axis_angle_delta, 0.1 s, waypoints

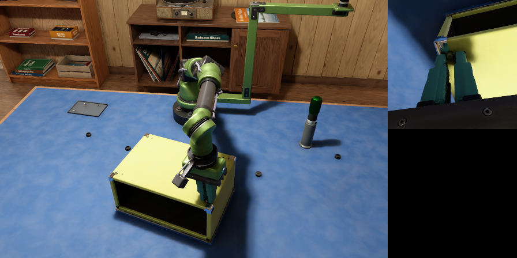R 575 118 164, -1 10 -100, -32 -94 -9, 12. Camera 1140 166 814, -78 -11 -61, -13 99 -1

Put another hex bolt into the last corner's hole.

position: 0.1 0.0 0.1; rotation: -0.21 -0.13 0.97 1.4; gripper: 1.5
